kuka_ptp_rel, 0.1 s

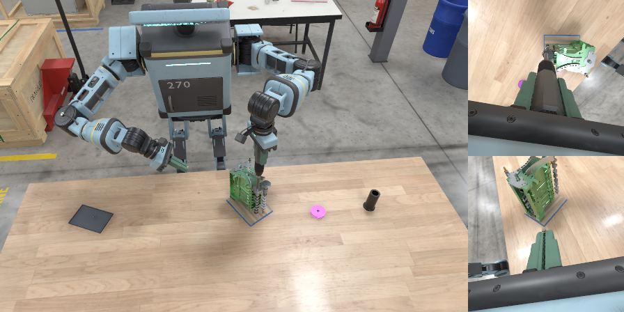R joints 74 43 -67 113 -95 49 -23, 454 -38 225, 14 78 -61, 98 -17 0, 2. L joints 118 33 -87 76 -83 102 -27, 563 226 370, 0 0 -100, -94 -34 0, 31. Torso joints 475. Base. Camera 1338 77 1191, -69 6 -72, 9 100 0

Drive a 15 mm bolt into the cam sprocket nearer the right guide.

R: GRIP(0.0)
L: PTP_REL {A1 -0.19, A2 0.15, A3 -0.06, A4 0.24, A5 -0.10, A6 -0.20, A7 0.06}
L: GRIP(0.0)
